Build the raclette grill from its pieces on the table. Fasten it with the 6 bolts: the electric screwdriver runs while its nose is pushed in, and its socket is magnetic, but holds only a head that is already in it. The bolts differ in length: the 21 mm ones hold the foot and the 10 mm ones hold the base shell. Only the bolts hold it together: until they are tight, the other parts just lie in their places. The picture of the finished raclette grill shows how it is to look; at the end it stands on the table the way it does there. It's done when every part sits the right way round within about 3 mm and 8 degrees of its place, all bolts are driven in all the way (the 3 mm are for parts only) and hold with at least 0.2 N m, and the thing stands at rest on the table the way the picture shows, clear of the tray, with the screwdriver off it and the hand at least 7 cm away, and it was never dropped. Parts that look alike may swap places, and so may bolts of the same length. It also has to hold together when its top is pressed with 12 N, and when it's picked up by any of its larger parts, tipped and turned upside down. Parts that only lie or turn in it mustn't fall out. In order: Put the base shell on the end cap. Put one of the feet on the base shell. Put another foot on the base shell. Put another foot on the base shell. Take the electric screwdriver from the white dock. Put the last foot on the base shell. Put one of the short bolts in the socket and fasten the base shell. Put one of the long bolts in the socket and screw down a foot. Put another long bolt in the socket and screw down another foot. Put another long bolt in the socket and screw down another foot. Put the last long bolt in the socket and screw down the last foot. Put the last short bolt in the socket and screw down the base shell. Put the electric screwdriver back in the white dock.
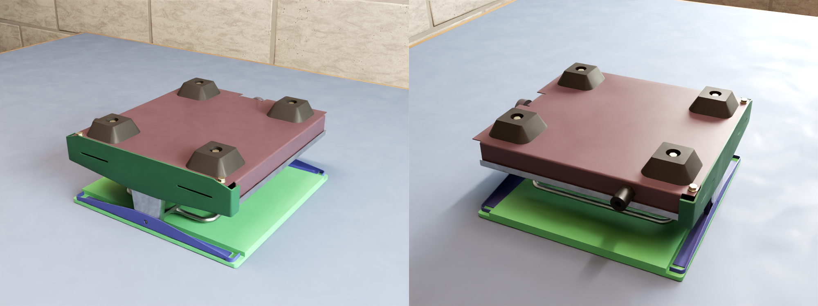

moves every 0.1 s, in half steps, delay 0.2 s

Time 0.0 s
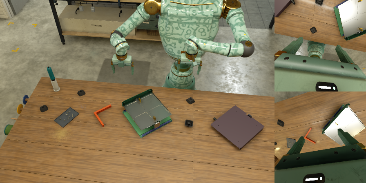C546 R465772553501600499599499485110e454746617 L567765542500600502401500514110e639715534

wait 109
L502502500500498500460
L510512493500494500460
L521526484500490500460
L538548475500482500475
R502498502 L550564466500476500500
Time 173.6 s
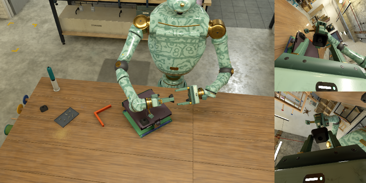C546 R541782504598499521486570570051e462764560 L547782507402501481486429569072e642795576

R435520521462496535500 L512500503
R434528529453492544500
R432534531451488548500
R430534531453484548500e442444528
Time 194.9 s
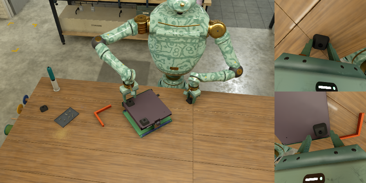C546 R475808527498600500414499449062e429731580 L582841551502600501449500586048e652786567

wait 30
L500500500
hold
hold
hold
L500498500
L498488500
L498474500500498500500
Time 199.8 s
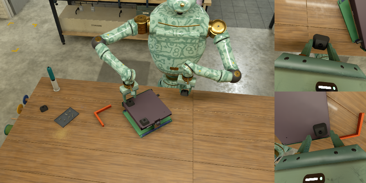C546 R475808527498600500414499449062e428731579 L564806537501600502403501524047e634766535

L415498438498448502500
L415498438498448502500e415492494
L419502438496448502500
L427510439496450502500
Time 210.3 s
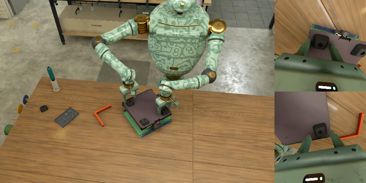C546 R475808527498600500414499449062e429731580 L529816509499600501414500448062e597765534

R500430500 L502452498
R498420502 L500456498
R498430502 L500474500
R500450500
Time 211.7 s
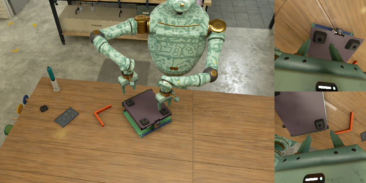C546 R474788527498600500414498449062e426722582 L529806508499600501414500448062e597760531

B500477500
B500473500
B500469500
B500465500
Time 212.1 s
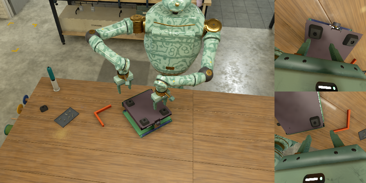C546 R467788528498600500414498449062e418722583 L521806510499600501414500448062e589760533

B500462500
B501459500
B501455500
B500452500
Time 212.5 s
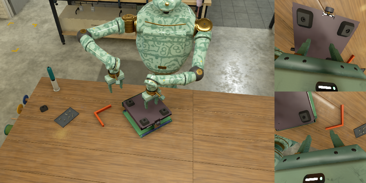C546 R452788530498600500414498449062e404722585 L507806512499600501414500448062e575760535

B500449500
B500448500
B500445500
B500444500
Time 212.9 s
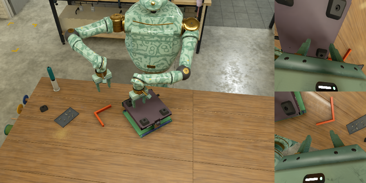C546 R432788533498600500414499449062e384722588 L487806515499600501414500448062e555760538

B501442500
B501441500
B500441500
B500440500
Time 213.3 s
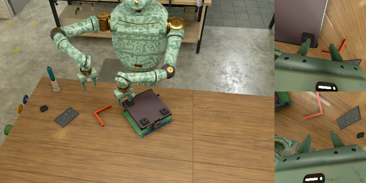C546 R409788537498600500414498449062e361722592 L463806519499600501414500448062e531760542

B500441500
B500440500
B500441500
B501442500
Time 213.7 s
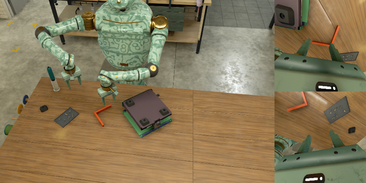C546 R384788541498600500414499449062e336722596 L438806523499600501414500448062e506760546

B501443500
B500444500
B500448500
B500450500
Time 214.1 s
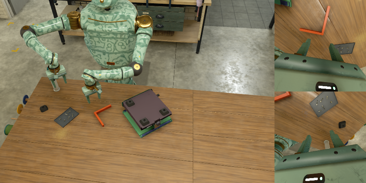C546 R359788545498600500414498449062e311722600 L413806526499600501414500448062e482760549

B500451500
B500455500
B500457500
B500461500
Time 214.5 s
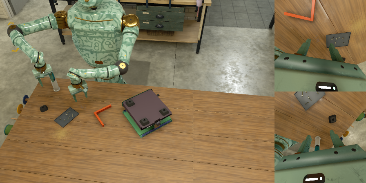C546 R338788548498600500414499449062e290722603 L392806530499600501414500448062e460760553

B501464500
B501468500
B500472500
B500477500
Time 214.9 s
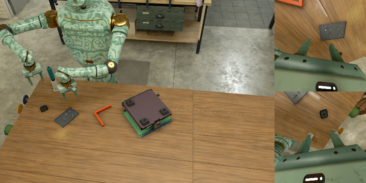C546 R321788551498600500414499449062e273722606 L375806533499600501414500448062e444760556

B500480500
B500484500
B500489500
B500494500
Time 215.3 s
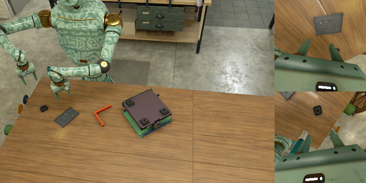C546 R311788553498600500414499449062e263722608 L365806534499600501414500448062e433760557

B500497498
B500499488
B500500472
L498498502 B500501456
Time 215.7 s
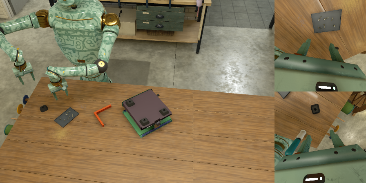C546 R307788553498600500414499449062e259722609 L361806535499600501414500448062e430760558

B500501444
B500500435
B500500433
B500500437
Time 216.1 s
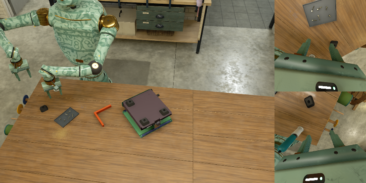C546 R297788564498600500409499459062e255722624 L348806539499600502409500459062e419759554

B500500446
B500500461
B500500478
hold
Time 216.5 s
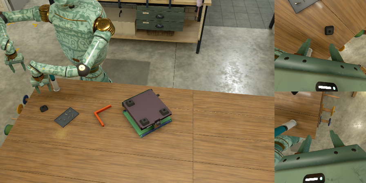C546 R282788582499600500403499476062e253722649 L329806549499600502403500476062e401759550

hold
hold
hold
hold
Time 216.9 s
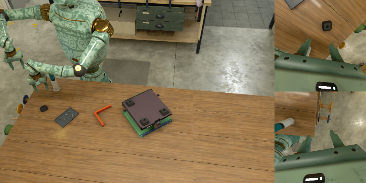C546 R280788587499600500402499480062e253722655 L325806551499600502402500480062e397759550

hold
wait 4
R500502500 L500502500
R500512500e498526500 L500512500e503484480
R500528500e496552500 L500528502e501476462
